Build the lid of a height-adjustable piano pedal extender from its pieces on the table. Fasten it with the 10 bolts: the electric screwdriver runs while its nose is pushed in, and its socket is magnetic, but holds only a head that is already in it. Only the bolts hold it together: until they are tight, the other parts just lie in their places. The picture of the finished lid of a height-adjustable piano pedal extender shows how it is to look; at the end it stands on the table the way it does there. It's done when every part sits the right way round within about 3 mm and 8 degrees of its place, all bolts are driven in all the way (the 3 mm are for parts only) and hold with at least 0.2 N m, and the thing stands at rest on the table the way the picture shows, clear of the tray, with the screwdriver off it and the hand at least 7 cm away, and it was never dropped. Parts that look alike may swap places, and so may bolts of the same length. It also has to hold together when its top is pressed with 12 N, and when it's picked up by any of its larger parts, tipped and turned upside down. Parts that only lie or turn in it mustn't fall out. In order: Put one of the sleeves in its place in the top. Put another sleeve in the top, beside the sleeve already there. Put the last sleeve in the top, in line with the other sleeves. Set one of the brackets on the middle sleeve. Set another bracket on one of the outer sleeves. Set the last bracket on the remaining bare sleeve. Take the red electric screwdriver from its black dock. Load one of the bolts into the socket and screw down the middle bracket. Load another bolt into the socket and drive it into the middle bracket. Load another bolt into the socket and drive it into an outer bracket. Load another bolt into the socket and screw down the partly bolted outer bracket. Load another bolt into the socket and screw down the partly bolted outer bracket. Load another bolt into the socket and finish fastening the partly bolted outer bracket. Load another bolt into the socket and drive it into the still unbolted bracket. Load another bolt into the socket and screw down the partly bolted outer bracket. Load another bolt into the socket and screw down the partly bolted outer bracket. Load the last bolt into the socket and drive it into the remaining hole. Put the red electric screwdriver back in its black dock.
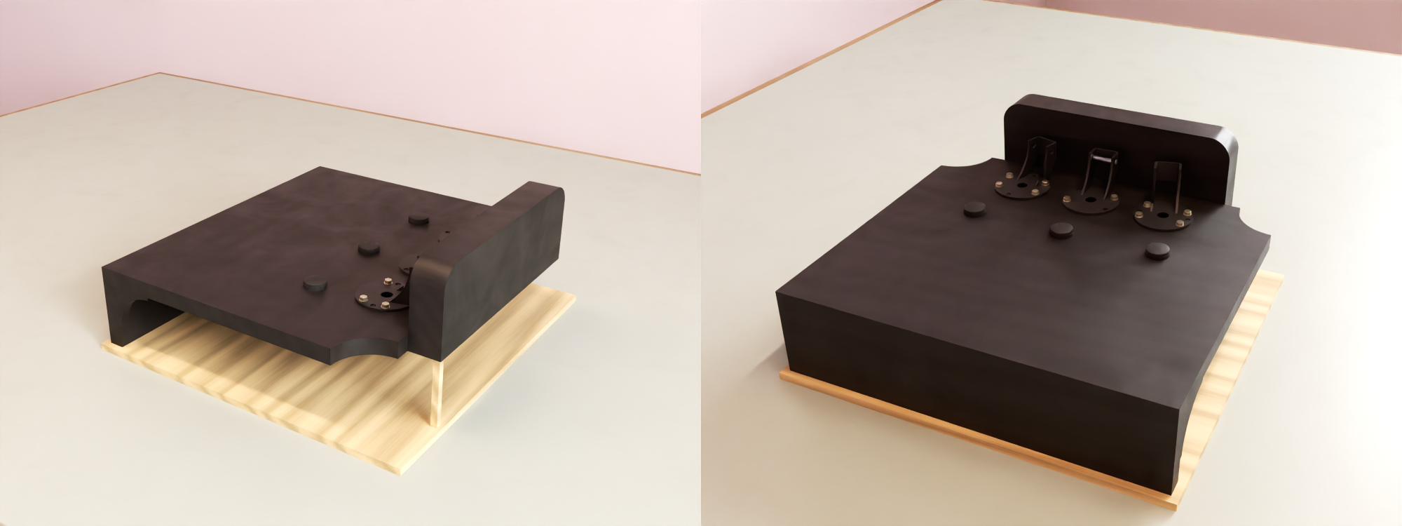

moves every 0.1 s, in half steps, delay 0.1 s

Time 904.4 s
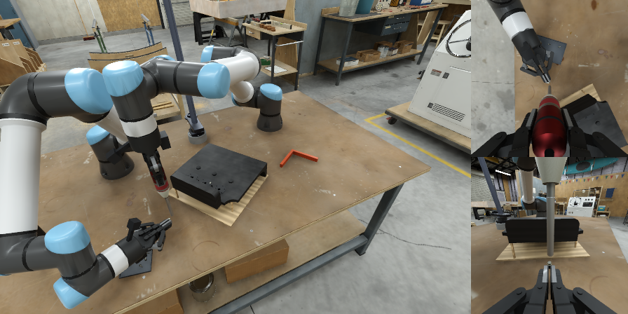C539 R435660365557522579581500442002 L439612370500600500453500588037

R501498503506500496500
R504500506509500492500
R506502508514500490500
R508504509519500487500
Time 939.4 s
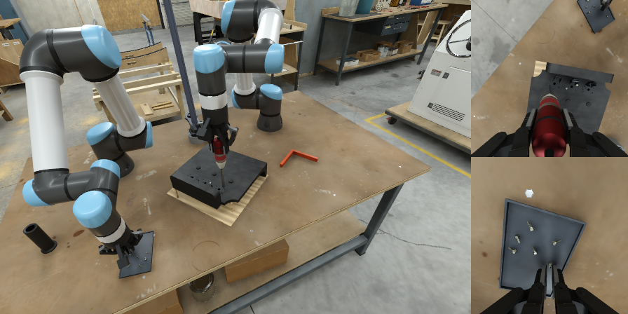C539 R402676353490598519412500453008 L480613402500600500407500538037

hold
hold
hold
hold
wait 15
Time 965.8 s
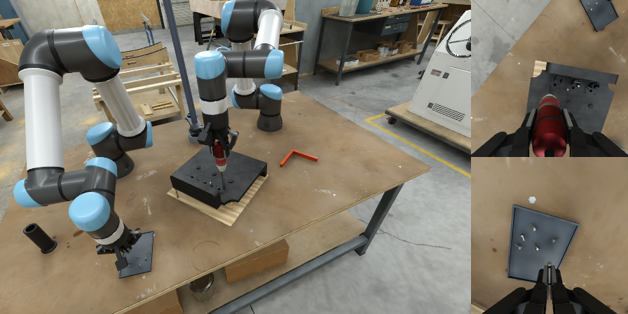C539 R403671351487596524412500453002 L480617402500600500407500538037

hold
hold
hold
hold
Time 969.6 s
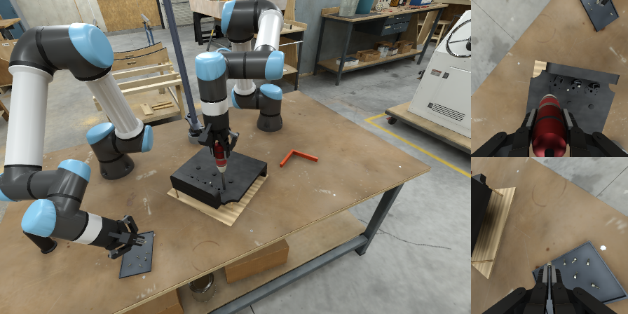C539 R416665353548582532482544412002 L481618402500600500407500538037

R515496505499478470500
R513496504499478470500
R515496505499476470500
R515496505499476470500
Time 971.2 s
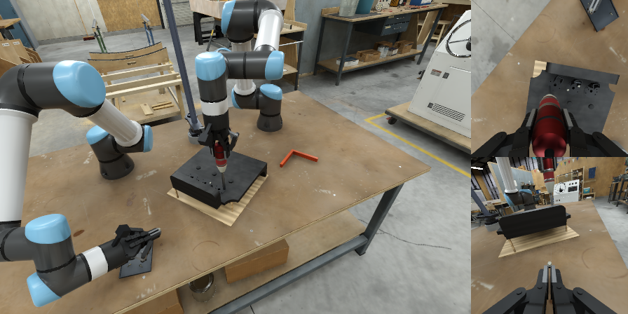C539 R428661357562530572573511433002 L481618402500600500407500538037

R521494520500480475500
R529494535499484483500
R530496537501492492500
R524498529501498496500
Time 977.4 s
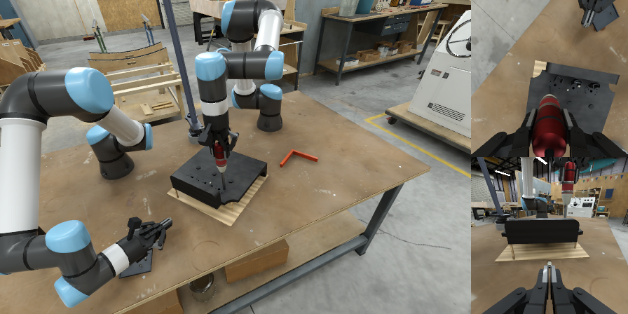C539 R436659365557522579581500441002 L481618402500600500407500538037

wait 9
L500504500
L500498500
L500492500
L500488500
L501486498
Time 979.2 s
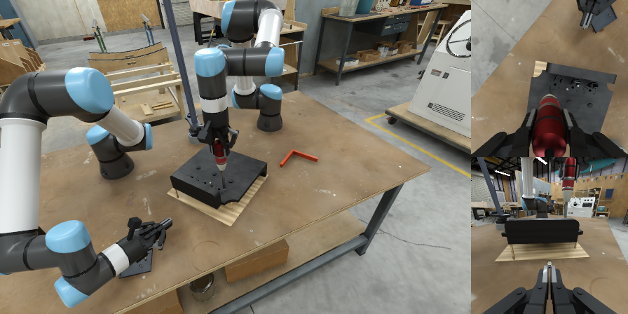C539 R436659365557522579581500441002 L481616401500600500407500538037

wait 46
L500494500
L500482500
L498466499
L492448493500504500500
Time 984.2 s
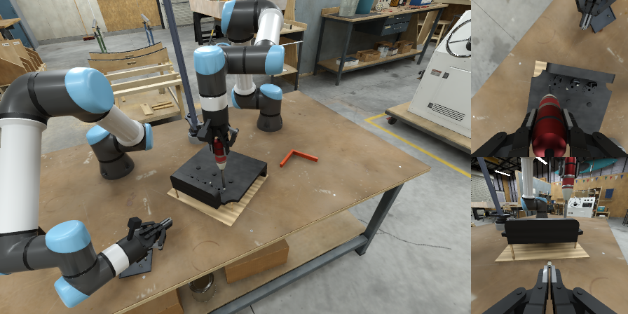C539 R436659365557522579581500441002 L480612401500600500407500538037

L482438486500508500500
L464434474500518500500
L449434462500526500500
L438442452500532500500
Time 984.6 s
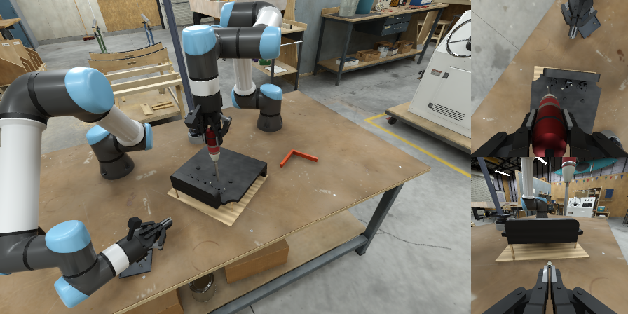C539 R436659365557522579581500441002 L473598396500600500413500549037

L431454446500534500500
L429474447502534501500
L428492449501534503500
L426512448499536502500
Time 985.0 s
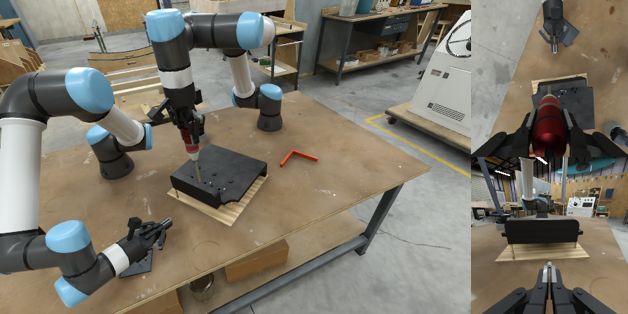C539 R436659365557522579581500441002 L458592385500600501428500570037

L429528447497536501500
L435550449500534500500
L444562454500528500500
L456562462499520502500
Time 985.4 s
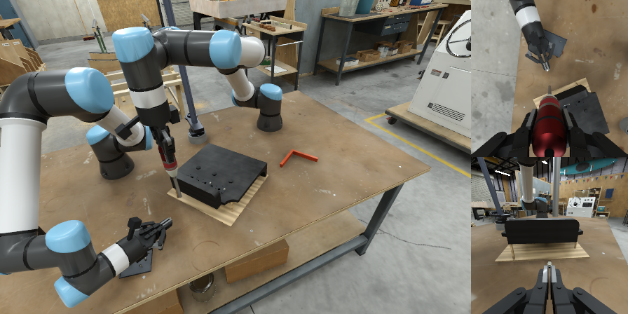C539 R436659365557522579581500441002 L444602374501600501448499585037

L470550469499514502500
L483538480
L491528489
L496512494497500501500
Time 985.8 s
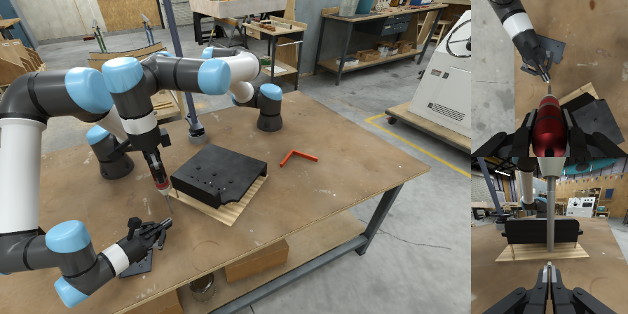C539 R436659365557522579581500441002 L439611369500600501453499588037

hold
hold
hold
hold
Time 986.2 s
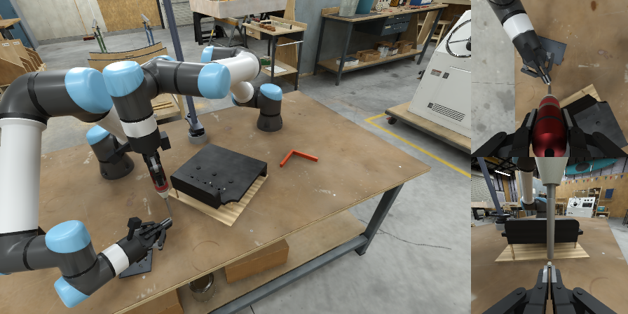C539 R436659365557522579581500441002 L439612369499600500453500588037

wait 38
R500500500500500500508
R500500500503500499500
R502500501506500496500
R503502503511500491500
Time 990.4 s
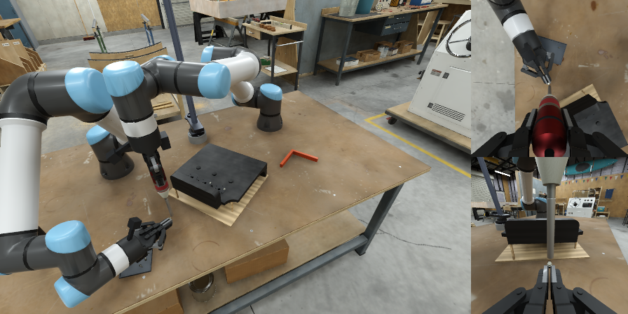C539 R436659365557521579581500441003 L439612369499600500453500588037

R504502506516500489500
R504502506519500487500
R504504506516500489500
R503504505513500492500
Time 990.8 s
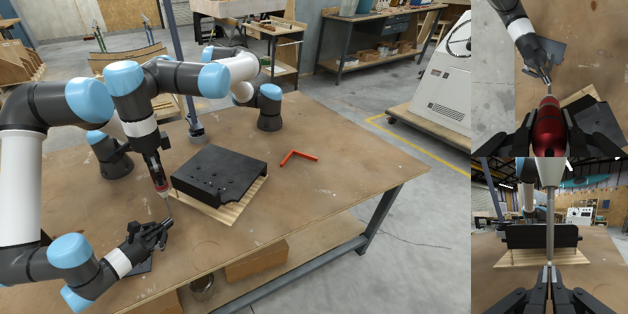C539 R437660367559507581581500441003 L439612369499600500453500588037

R503502503511500493500
hold
hold
R501498498
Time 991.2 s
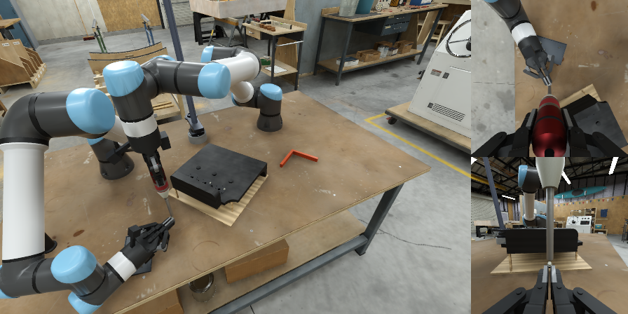C539 R437660367559500581581500441003 L439612369499600500453500588037

R500496500
R502496501
R500496500
R500494500
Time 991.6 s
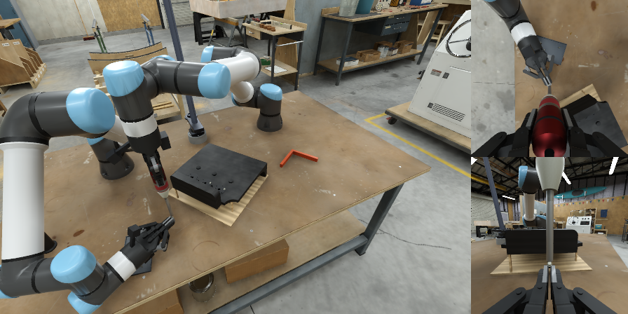C539 R438659367559500581581500441003 L439612369499600500453500588037

R499494497
hold
R500498500
R500500500 L500498500
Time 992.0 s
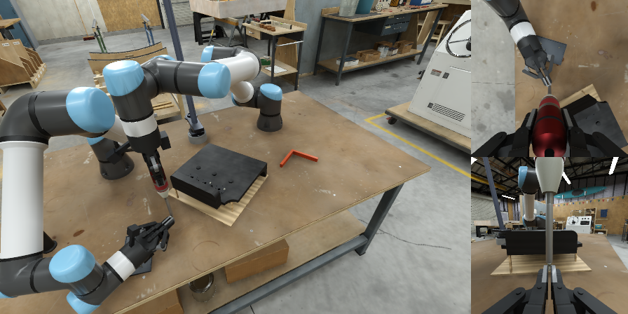C539 R437659367559500581581500441003 L439612369499600500453500588037

hold
hold
hold
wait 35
R500500500500500500497
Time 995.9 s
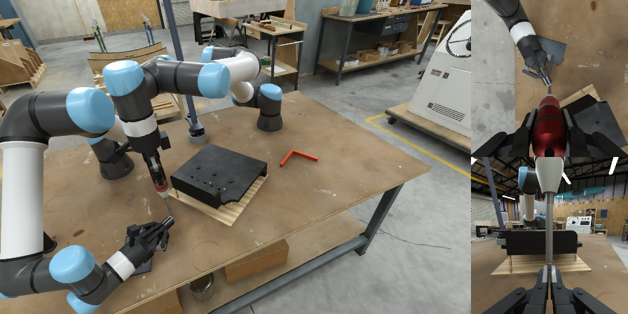C539 R437659367559500581581500441003 L439612369499600500453500588037

hold
hold
hold
hold
hold
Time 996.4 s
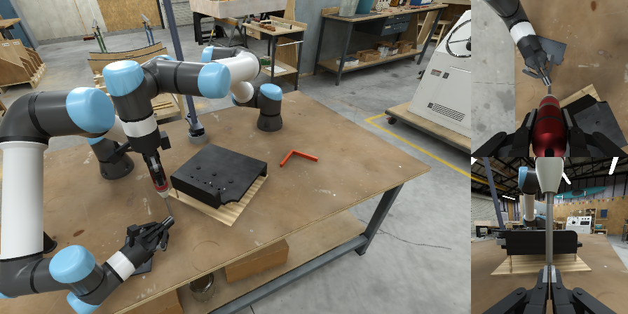C539 R437659367559500581581500441002 L439612369499600500453500588037

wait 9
R500502500497500501500
R498504499494500504500
R497502497489500507500
R495500496484500511500
R493498496481500513500
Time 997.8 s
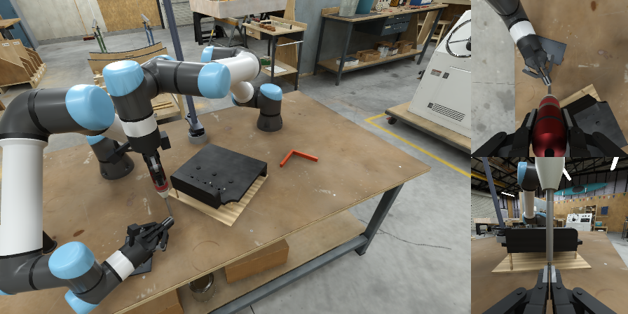C539 R437659366559507581581500441002 L439612369499600500453500588037

R494496494483500513500
R496498494486500510500
R497498497489500507500
hold
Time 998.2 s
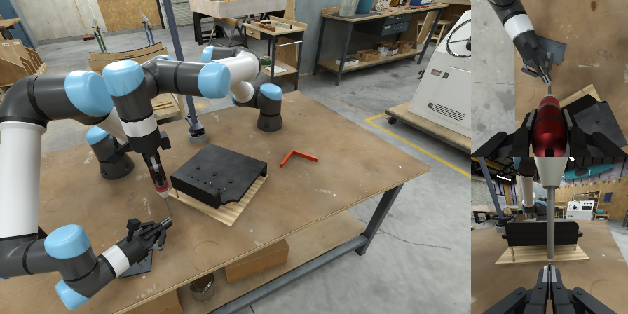C539 R436659365557520579581500441002 L439612369499600500453500588037

R500500500497500501500
hold
hold
hold
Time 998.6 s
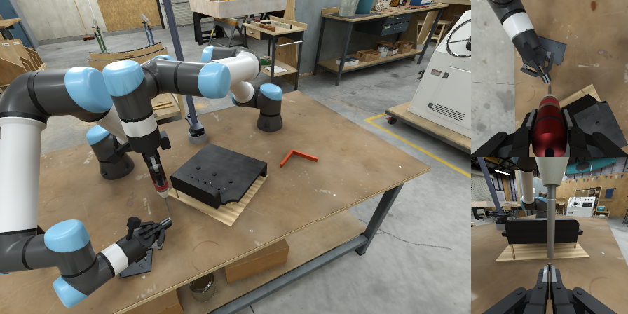C539 R436659365557523579581500441002 L439612369499600500453500588037

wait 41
R502500501505500497500
R503502503511500493500
R506502506514500490500
R508502509516500489500
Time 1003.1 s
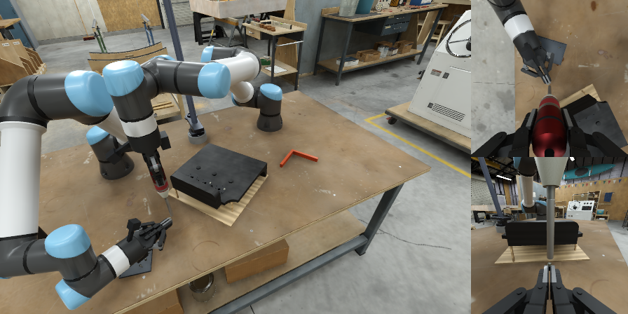C539 R436659366558515580581500441002 L439612369499600500453500588037

R506502508519500487500
R503502505516500489500
R502500501511500491500
R502498501508500494500
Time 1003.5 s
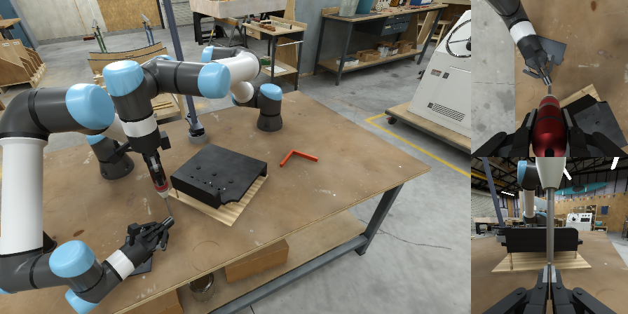C539 R437659367559502581581500441002 L439612369499600500453500588037

hold
R500498500
hold
R500496500
hold
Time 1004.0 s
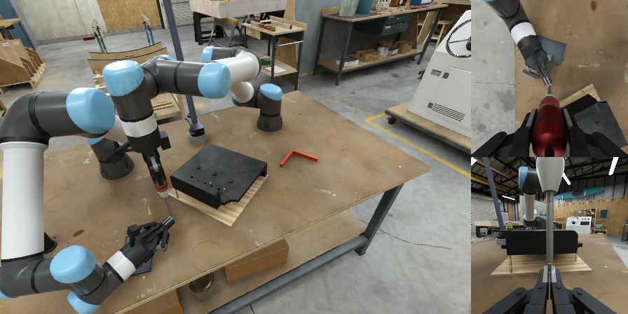C539 R437659367559500581581500441002 L439612369499600500453500588037

R502496501
R500496500
R500496500
hold
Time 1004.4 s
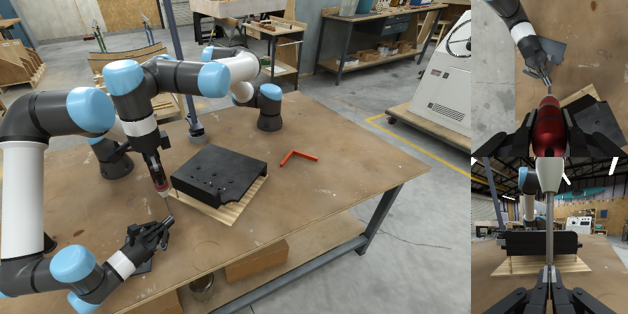C539 R437658367559500581581500441002 L439611369499600500453500588037

hold
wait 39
R503498503
R507498504
R505498504
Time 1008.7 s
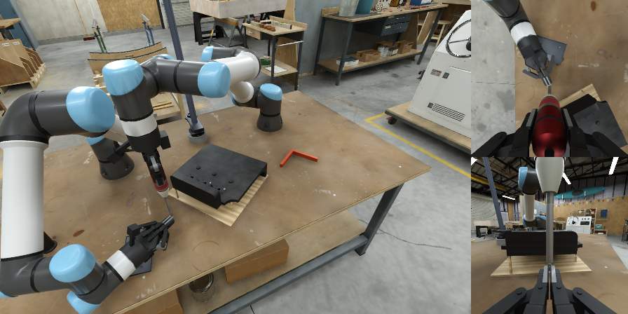C539 R438658367559500581581500441002 L439611369500600500453500588037

R496500501
R491500501
R495498503
R501498503 L502496501500496500500
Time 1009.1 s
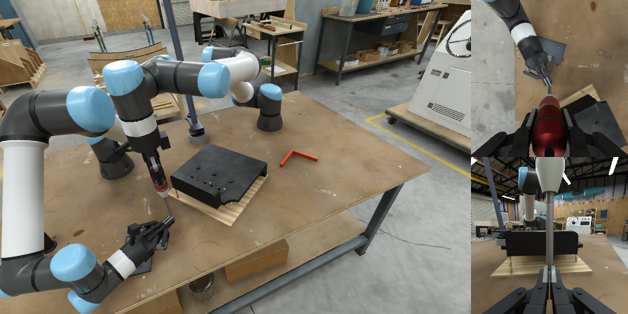C539 R437658368559500581581500441002 L439612369499600500453499588037

R508498502 L503496499499488497500
R511496499 L501496498499474497500
L500496500498456499500
R499498497 L500498500499442502500
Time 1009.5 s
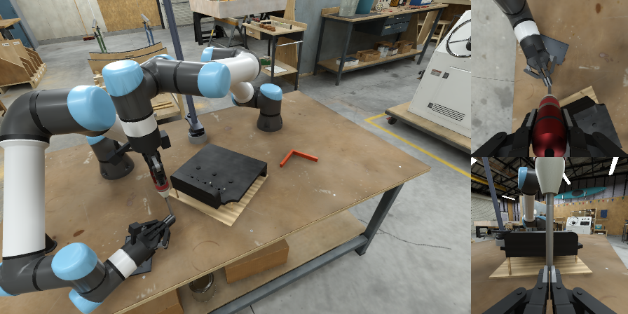C539 R439658368559500581581500441002 L440611369501600501441500581037

R491498497 L498498499499438504500
R490498499 L500500500499438502500
R497498501 L501500503502436501500
R504500501 L502500501503434499500
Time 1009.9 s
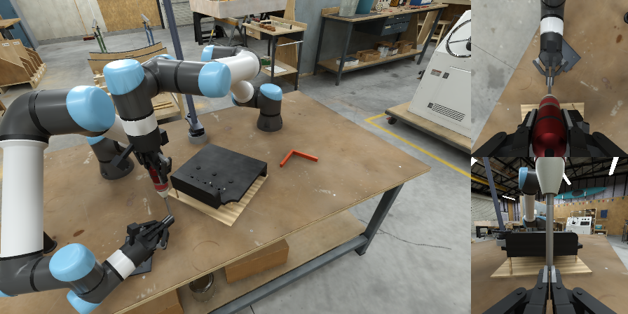C539 R437658368559500581581500441002 L439611369499600500411499545037

L500500500501436498500
L499500502500436500500
R498498499 L500500500501436503500
L500500500502454501500
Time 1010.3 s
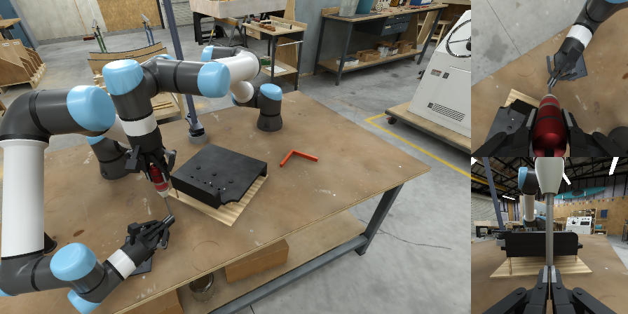C539 R438658368559500581581500441001 L439611369500600500400500498037

L500500500500488500500
R500498500 L500500500500512500500
L500500500500522500500
L498500499500522500500
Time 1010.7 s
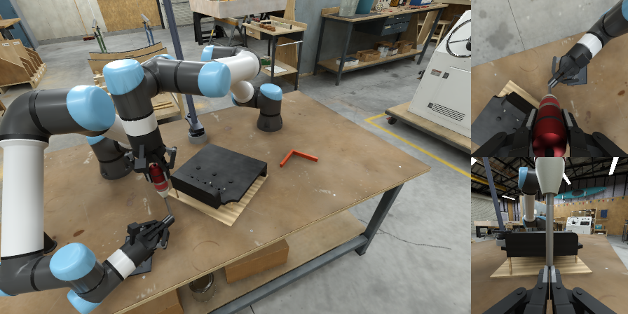C539 R438658368559500581581500441001 L439611369499600500400499491037

L498500499500518500500
R500500500 L500502500500512500500
hold
R500500500
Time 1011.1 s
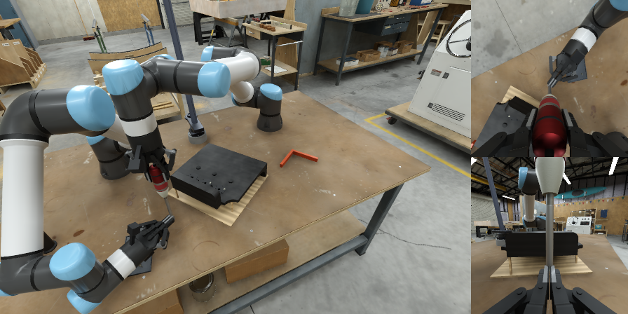C539 R438658368559500581581500441001 L439611369499600500400499502037

hold
hold
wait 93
R501500498500500500503
hold
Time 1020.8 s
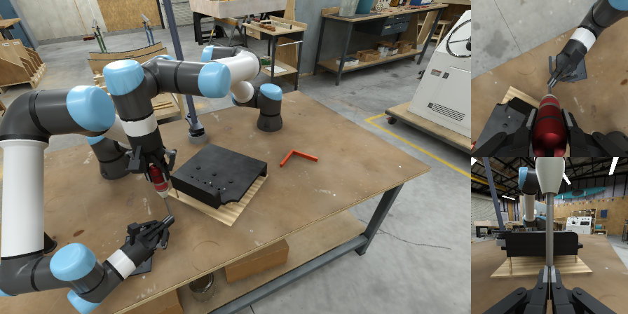C539 R438658368559500581581500441001 L439612369499600500400499502037

R496502494
R485508482
R476510471496498499500
R470508463489496496500
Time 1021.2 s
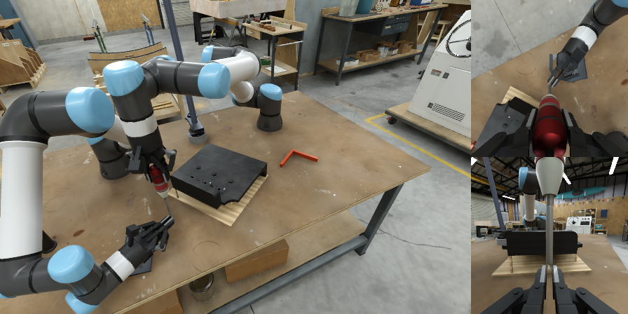C539 R435659365559500581581500441008 L439612369499600500400499502037

R473506468481494494500 L499490502
R481506481473492491500 L503476505
R485506493465488491500 L513456513500504500500
R489508496463488490500 L530440525500510500500
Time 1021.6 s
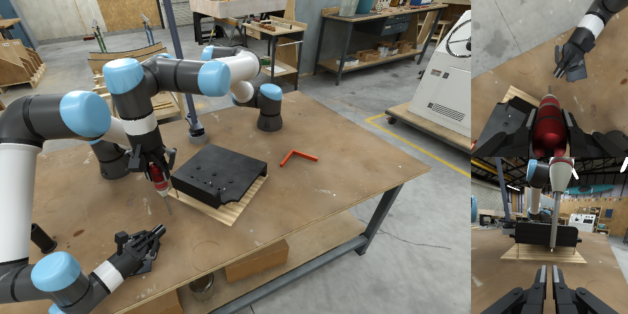C539 R430660359555510583583487447008 L440609370499600500400499502037

R489506494463488490500 L542432539500514500500
R489506494465488491500 L547434549501516498500
R487504494465488493500 L552440559501518498500
R487506494465486493500 L558454567500520500500
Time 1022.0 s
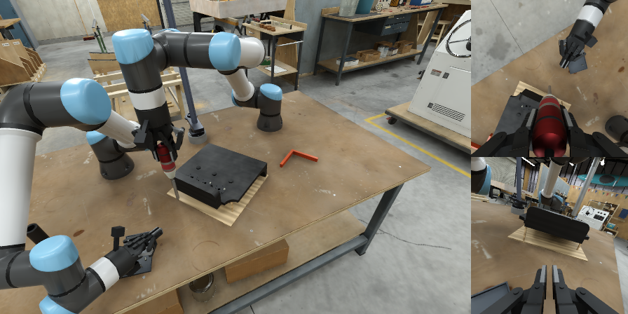C539 R428662358549529582586467460008 L449595379500600500401500513037

R487506494465486493500 L560476572500520500500
R489506494465486493500 L564504574501520498500
R489506494465486493500 L560528568501520498500
R490508492464486494500 L548542558501518498500
